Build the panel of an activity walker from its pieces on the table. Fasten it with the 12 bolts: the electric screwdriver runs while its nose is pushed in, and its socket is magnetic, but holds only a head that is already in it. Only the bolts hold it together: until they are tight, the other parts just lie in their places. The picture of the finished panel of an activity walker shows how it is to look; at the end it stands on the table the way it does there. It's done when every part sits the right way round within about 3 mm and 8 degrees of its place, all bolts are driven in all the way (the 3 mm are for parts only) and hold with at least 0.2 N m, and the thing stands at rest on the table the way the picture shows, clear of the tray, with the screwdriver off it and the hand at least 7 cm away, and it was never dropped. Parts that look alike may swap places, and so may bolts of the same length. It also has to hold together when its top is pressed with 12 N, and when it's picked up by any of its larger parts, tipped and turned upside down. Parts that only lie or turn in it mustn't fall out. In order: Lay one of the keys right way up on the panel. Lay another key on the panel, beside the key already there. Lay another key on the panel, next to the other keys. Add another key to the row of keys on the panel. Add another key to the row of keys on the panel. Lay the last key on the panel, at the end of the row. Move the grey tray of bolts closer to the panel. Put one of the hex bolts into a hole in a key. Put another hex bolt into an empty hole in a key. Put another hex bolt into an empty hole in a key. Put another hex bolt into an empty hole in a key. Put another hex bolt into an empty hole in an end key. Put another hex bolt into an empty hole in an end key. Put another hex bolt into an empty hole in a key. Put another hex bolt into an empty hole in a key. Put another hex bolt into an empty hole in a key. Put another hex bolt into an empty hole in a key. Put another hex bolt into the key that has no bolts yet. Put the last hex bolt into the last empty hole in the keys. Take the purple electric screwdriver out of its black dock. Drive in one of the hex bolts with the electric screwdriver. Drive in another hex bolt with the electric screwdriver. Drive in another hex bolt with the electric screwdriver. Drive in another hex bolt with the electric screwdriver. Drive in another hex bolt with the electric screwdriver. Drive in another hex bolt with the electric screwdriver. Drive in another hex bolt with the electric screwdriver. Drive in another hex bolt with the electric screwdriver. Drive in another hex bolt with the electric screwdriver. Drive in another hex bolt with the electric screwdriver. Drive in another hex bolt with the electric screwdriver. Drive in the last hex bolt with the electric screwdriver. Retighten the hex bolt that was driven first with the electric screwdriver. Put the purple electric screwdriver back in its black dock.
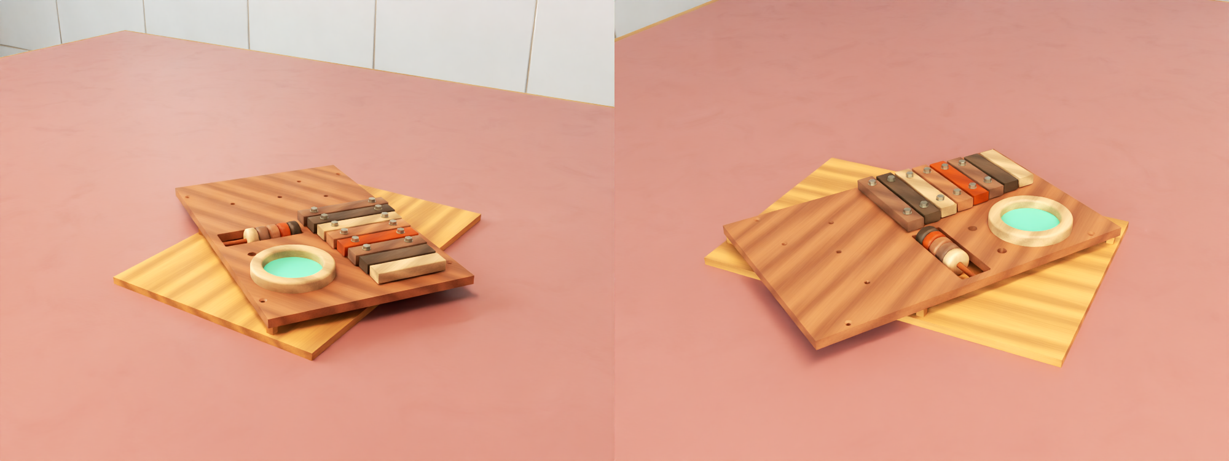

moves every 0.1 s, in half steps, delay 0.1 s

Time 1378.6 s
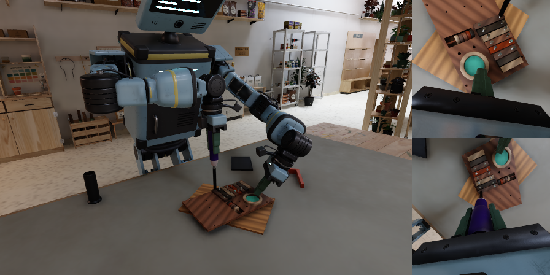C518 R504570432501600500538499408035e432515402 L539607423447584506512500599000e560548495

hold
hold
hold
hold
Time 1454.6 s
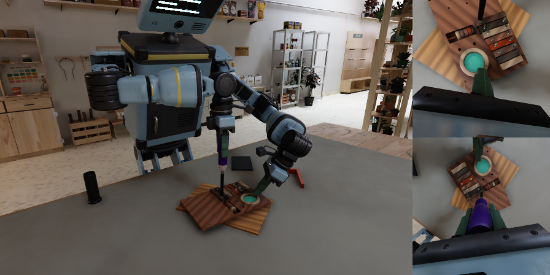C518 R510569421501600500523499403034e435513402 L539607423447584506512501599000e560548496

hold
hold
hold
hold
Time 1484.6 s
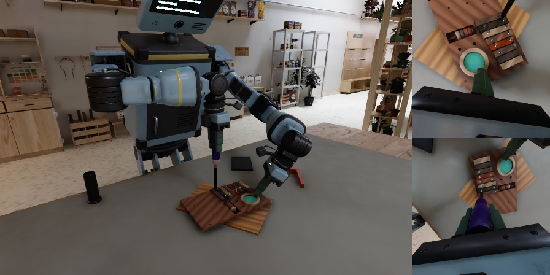C518 R505570435501600499549499413034e435514402 L539607423447584506512501599000e560548496

hold
hold
hold
hold
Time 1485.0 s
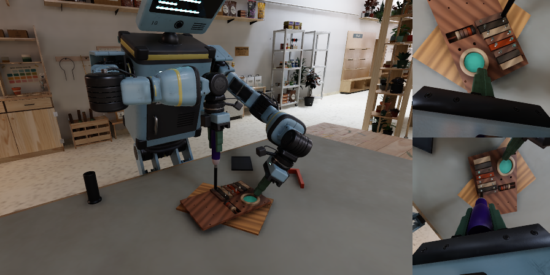C518 R505570435501600499549499413034e435514402 L539607423447584506512501599000e560548496

hold
hold
hold
hold
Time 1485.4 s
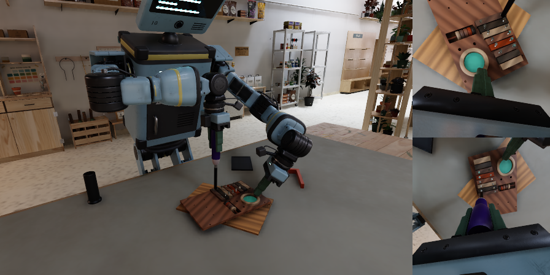C518 R505570435501600499549499413034e435514402 L539607423447584506512501599000e560548496

hold
hold
hold
hold
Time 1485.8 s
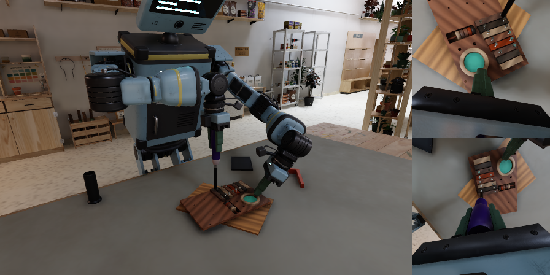C518 R505570435501600499549499413034e435514402 L539607423447584506512501599000e560548496

hold
hold
hold
hold
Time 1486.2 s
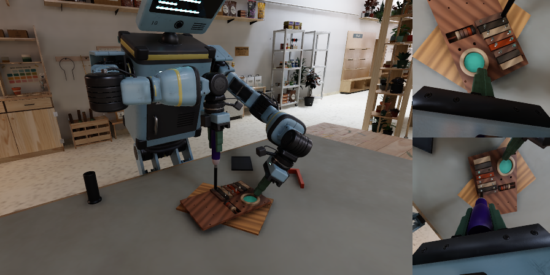C518 R505570435501600499549499413034e435514402 L539607423447584506512501599000e560548496

hold
hold
hold
hold
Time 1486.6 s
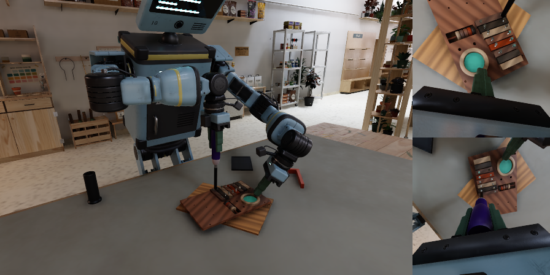C518 R505570435501600499549499413034e435514402 L539607423447584506512501599000e560548496

hold
hold
hold
hold
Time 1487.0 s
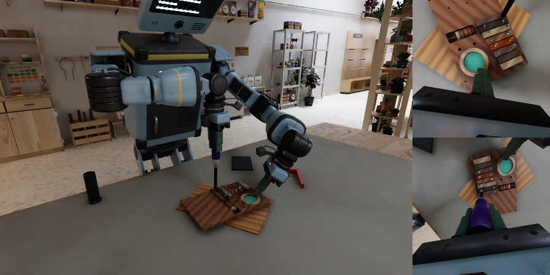C518 R505570435501600499549499413034e435514402 L539607423447584506512501599000e560548496

R502502499500492500500
R502502499500478500500
R502502499500486500500
R502502499502512499500
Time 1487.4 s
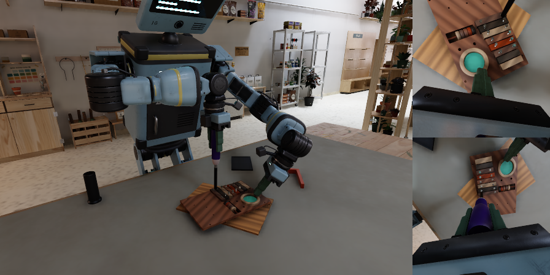C518 R505570435501600499557499418034e435514402 L539607423447584506512501599000e560548496

R502502499502528499500
R502502499500532500500
R503502500500522500500
R502502499500510500500
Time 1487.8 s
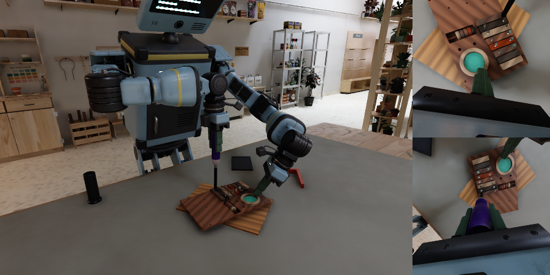C518 R505570435501600499540499408034e435515402 L539607423447584506512501599000e560548496

hold
hold
hold
hold
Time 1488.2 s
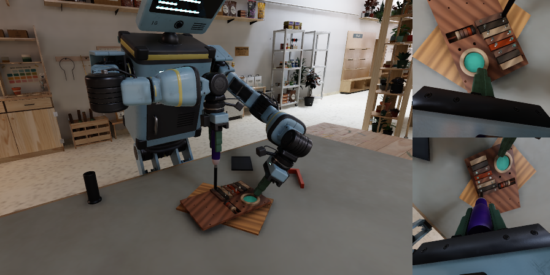C518 R505570435501600499538499407034e435515402 L539607423447584506512501599000e560548496

hold
hold
hold
hold
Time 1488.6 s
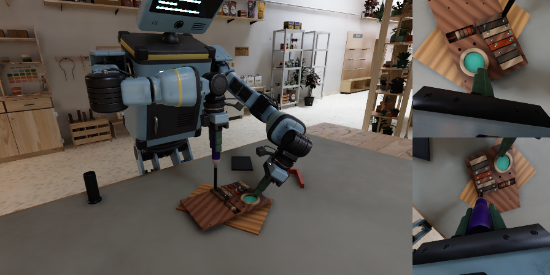C518 R505570435501600499538499407034e435515402 L539607423447584506512501599000e560548496

hold
hold
hold
hold
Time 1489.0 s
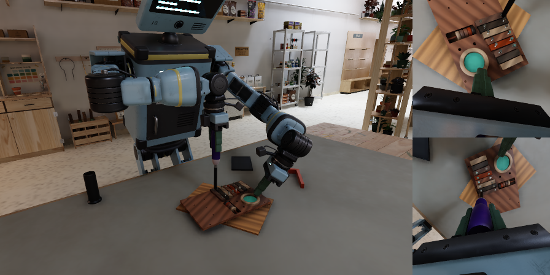C518 R505570435501600499538499407034e435515402 L539607423447584506512501599000e560548496

hold
hold
hold
hold
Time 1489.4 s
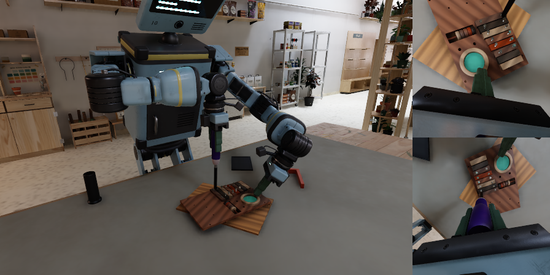C518 R505570435501600499538499407034e435515402 L539607423447584506512501599000e560548496

hold
hold
hold
hold
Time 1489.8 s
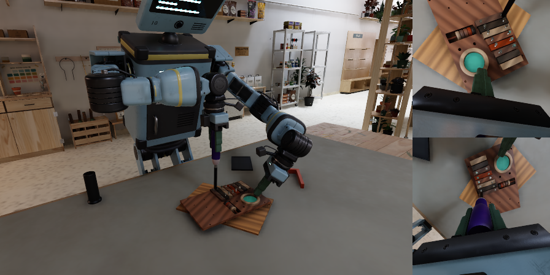C518 R505570435501600499538499407034e435515402 L539607423447584506512501599000e560548496

hold
hold
hold
hold
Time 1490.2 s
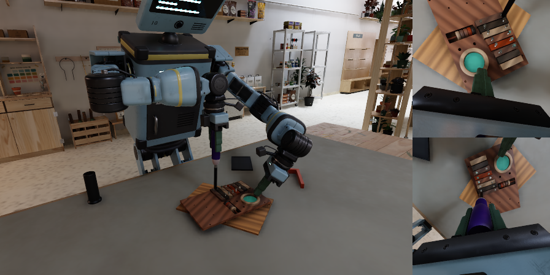C518 R505570435501600499538499407034e435515402 L539607423447584506512501599000e560548496

hold
hold
hold
hold
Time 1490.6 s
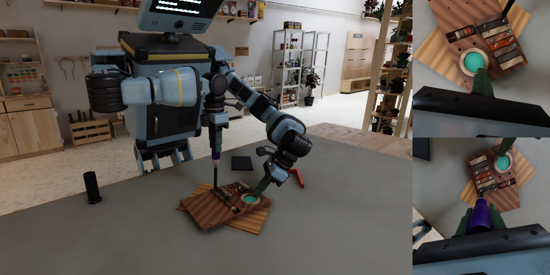C518 R505570435501600499538499407034e435515402 L539607423447584506512501599000e560548496

hold
hold
hold
R502500499
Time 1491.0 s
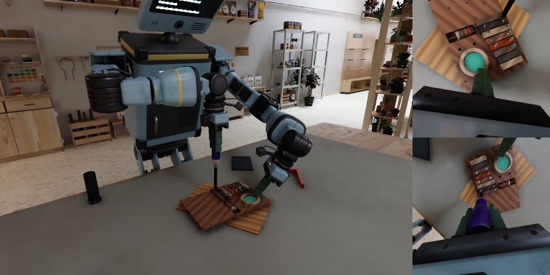C518 R505570435501600499538499407034e435515402 L539607423447584506512501599000e560548496

R500498500
R500496497
R498494491
R494496487
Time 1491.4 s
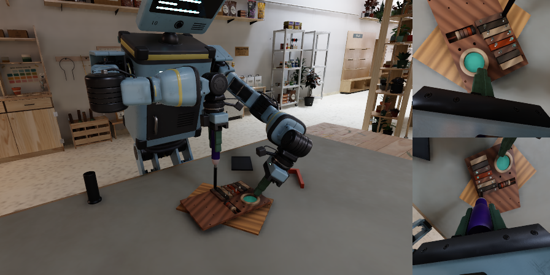C518 R505569434501600499538499408034e435514402 L539607423447584506512501599000e560548496

R492498486
R494498489
R498498494
hold
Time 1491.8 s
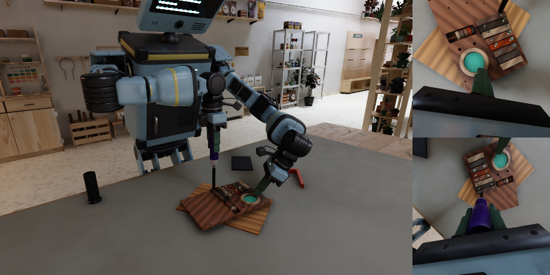C518 R504569432501600499538499408034e433514401 L539607423447584506512501599000e560548496

hold
hold
hold
hold
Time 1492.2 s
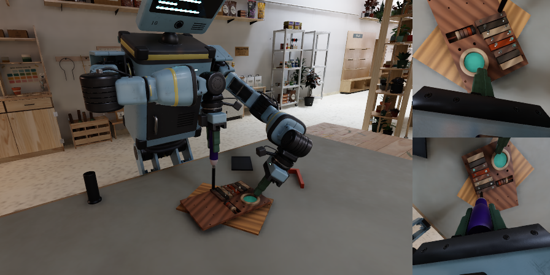C518 R504569432501600499538499408034e433514401 L539607423447584506512501599000e560548496

hold
hold
hold
hold
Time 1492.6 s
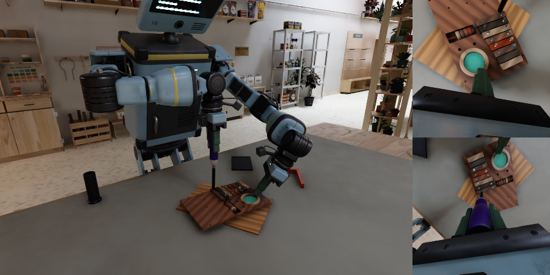C518 R504569432501600499538499407034e433514401 L539607423447584506512501599000e560548496

hold
hold
hold
hold
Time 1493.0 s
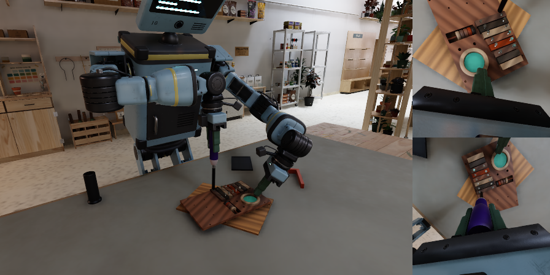C518 R504569432501600499538499408034e433514401 L539607423447584506512501599000e560548496

hold
hold
hold
hold
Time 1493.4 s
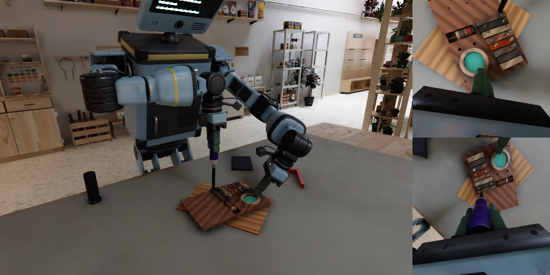C518 R504569432501600499538499408034e433514401 L539607423447584506512501599000e560548496

hold
hold
hold
hold
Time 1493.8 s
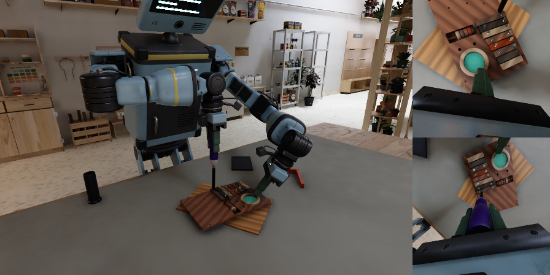C518 R504569432501600499538499408034e433514401 L539607423447584506512501599000e560548496

hold
hold
hold
hold
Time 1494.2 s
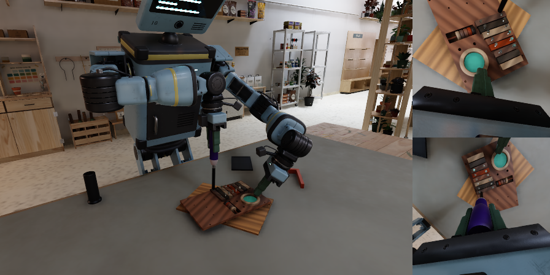C518 R504569432501600499538499408034e433514401 L539607423447584506512501599000e560548496

hold
hold
hold
hold
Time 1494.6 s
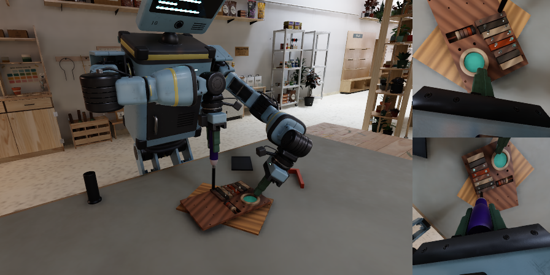C518 R504569432501600499538499408034e433514401 L539607423447584506512501599000e560548496

hold
hold
hold
hold
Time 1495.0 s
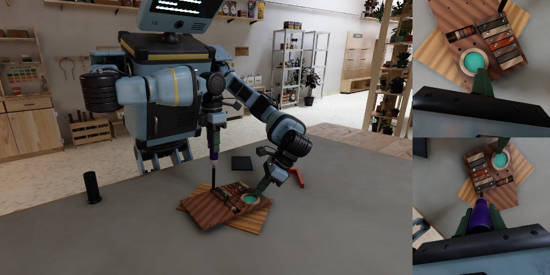C518 R504569432501600499538499408034e433514401 L539607423447584506512501599000e560548496

hold
hold
hold
hold
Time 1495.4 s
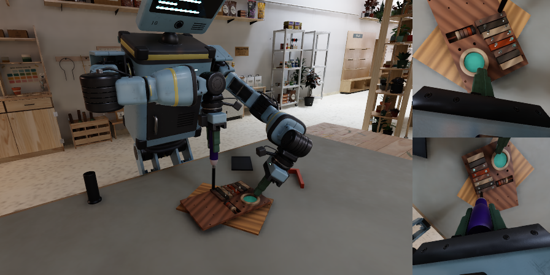C518 R504569432501600499538499407034e433514401 L539607423447584506512501599000e560548496

hold
hold
hold
hold
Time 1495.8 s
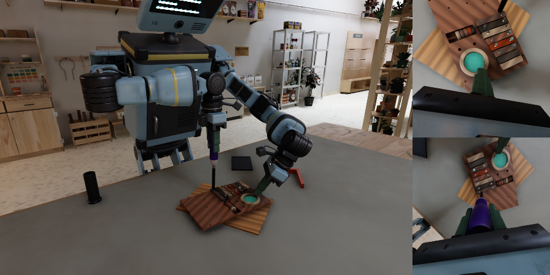C518 R504569432501600499538499407034e433514401 L539607423447584506512501599000e560548496

hold
hold
hold
hold
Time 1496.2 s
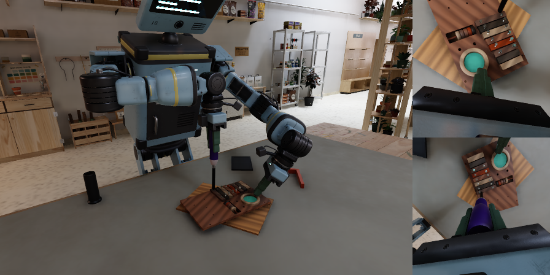C518 R504569432501600499538499408034e433514401 L539607423447584506512501599000e560548496

hold
hold
hold
hold
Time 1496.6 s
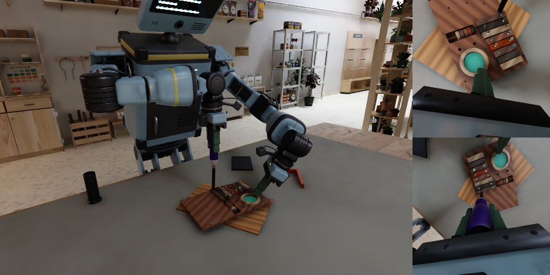C518 R504569432501600499538499408034e433514401 L539607423447584506512501599000e560548496

hold
R503500500
R504500505
R506500508
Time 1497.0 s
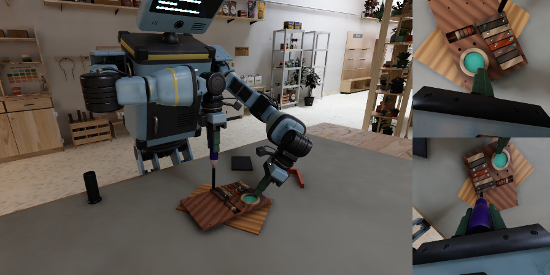C518 R504569432501600499538499407034e433514402 L539607423447584506512501599000e560548496

R509500511
R507502509
R505502503
R503502500
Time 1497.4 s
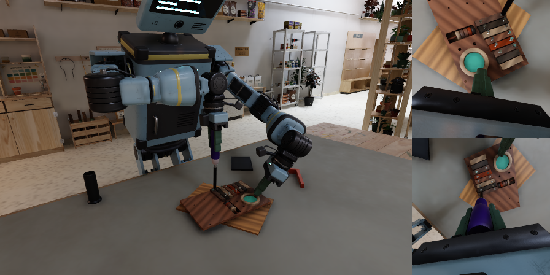C518 R505569435501600499538499408034e435515402 L539607423447584506512501599000e560548496

R502502499
R502502499
hold
hold
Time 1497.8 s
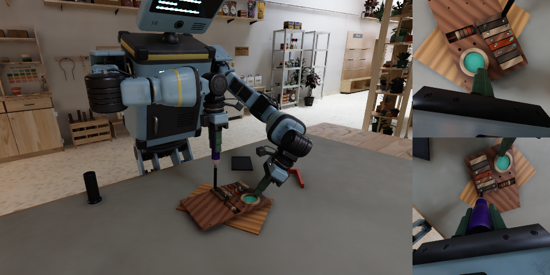C518 R505570435501600499538499407034e435515402 L539607423447584506512501599000e560548496

R500500500
hold
hold
hold
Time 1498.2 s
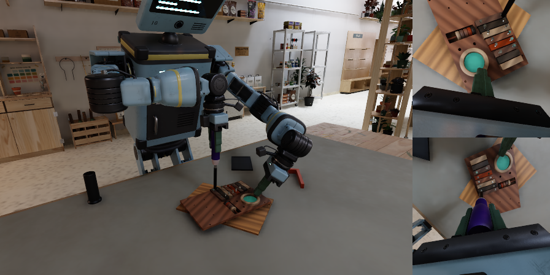C518 R505570435501600499538499408034e435515402 L539607423447584506512501599000e560548496

hold
hold
hold
hold
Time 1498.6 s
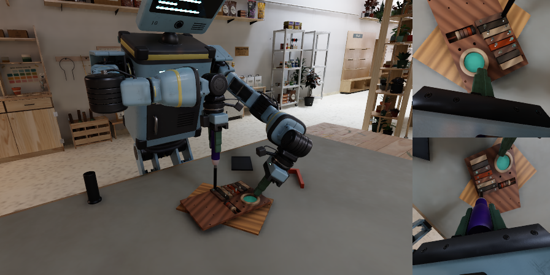C518 R505570435501600499538499408034e435515402 L539607423447584506512501599000e560548496

hold
hold
hold
hold
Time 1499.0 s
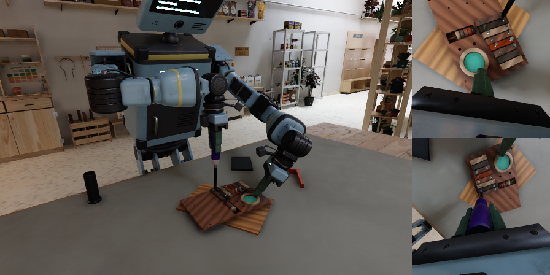C518 R505570435501600499538499407034e435515402 L539607423447584506512501599000e560548496

hold
hold
hold
hold
